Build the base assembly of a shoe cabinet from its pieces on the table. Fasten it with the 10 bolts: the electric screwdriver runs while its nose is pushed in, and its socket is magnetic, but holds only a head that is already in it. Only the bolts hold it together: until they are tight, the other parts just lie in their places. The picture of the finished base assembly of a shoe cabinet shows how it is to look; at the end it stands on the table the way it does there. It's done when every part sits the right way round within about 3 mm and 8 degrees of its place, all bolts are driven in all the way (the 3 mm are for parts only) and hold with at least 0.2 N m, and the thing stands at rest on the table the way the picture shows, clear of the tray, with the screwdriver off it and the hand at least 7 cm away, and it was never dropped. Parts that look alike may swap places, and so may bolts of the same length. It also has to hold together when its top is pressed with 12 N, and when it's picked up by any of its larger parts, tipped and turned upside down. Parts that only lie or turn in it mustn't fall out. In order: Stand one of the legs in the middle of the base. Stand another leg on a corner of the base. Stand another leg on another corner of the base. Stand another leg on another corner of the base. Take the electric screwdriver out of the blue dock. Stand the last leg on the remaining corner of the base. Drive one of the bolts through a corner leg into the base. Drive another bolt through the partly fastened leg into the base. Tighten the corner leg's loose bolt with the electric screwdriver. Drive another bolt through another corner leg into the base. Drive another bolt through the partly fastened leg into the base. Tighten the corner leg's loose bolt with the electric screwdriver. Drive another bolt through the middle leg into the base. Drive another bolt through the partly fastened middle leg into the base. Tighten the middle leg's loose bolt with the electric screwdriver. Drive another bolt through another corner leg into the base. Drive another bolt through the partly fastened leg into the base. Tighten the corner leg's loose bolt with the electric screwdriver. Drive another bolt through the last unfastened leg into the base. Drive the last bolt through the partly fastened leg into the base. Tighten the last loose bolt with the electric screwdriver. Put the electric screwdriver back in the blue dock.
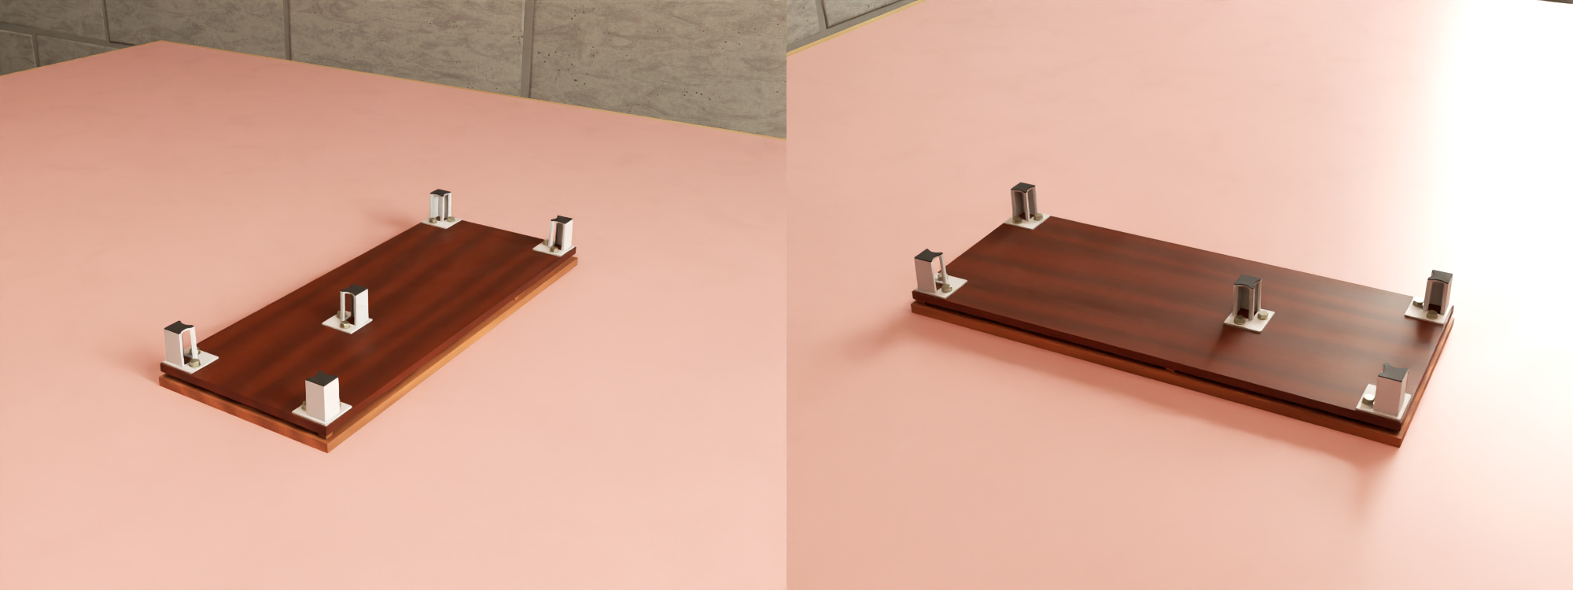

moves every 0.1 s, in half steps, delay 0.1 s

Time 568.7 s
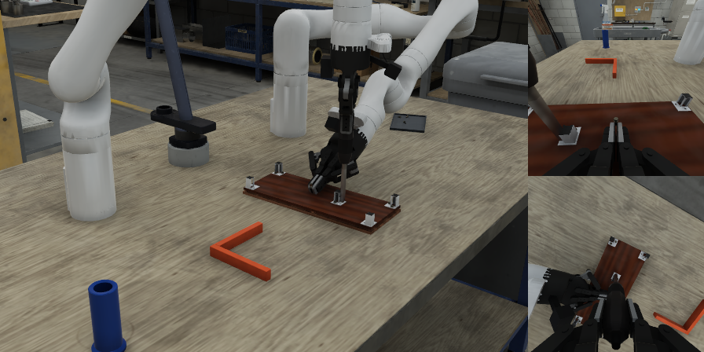C522 R545599552504600500480501402028e474483543 L530635565442547433423496564002e627561667

R503500503
hold
R498502501
R499504498
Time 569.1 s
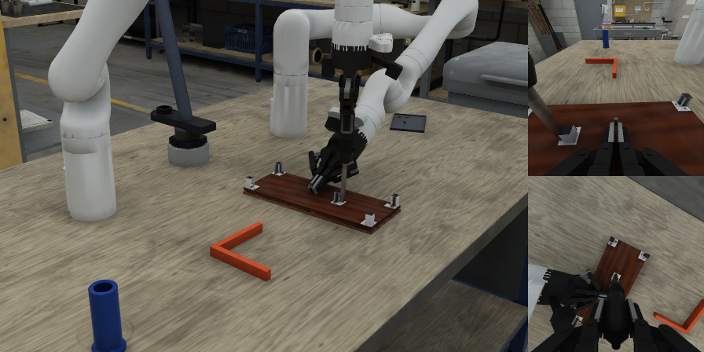C522 R545599552503600499480500402028e475483544 L530635565442547433423496564002e627561667

R499508498
R499512498
hold
hold
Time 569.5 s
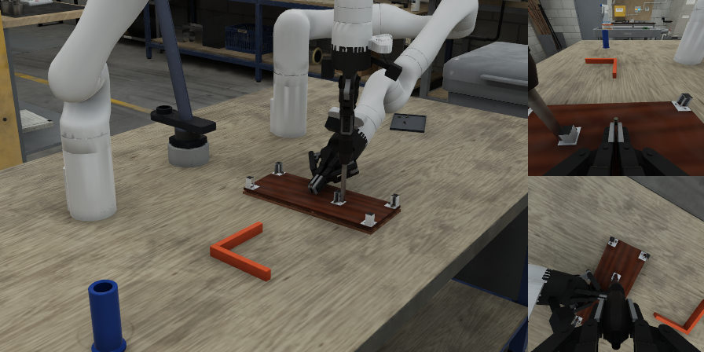C522 R545599552503600500480500402028e475483543 L530635565442547433423496564002e627561667

R500510500
R500508500
hold
hold
